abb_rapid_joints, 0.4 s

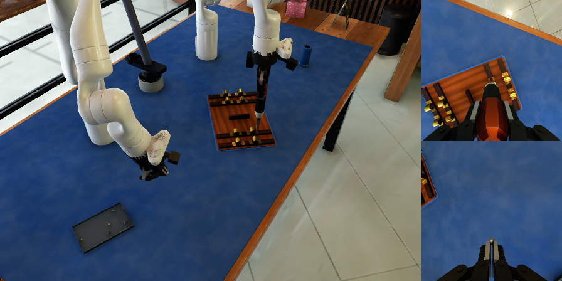R joints -26 27 7 120 -34 45 73, 398 -407 868, 9 36 -93, 25 -91 -33, 2. L joints 44 39 9 71 -5 69 125, 509 -23 959, 4 0 -100, 34 -94 1, 30. Camera 875 -877 1617, -40 60 -70, 83 55 0
T_ROB_R: MoveAbsJ [-25.9,27.2,7.1,120.1,-34.2,45.5,73.1], vmax, fine, tool0;
T_ROB_R: g_MoveTo 1.6;
T_ROB_L: MoveAbsJ [43.8,39.0,9.2,70.8,-4.7,68.7,125.1], vmax, fine, tool0;
T_ROB_L: g_MoveTo 30.3;

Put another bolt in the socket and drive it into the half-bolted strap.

T_ROB_R: MoveAbsJ [-31.8,29.1,-3.7,120.9,-38.3,44.4,97.0], vmax, fine, tool0;
T_ROB_R: g_MoveTo 0.0;
T_ROB_L: MoveAbsJ [44.1,39.0,9.3,72.0,-4.4,67.4,124.8], vmax, fine, tool0;
T_ROB_L: g_MoveTo 0.3;
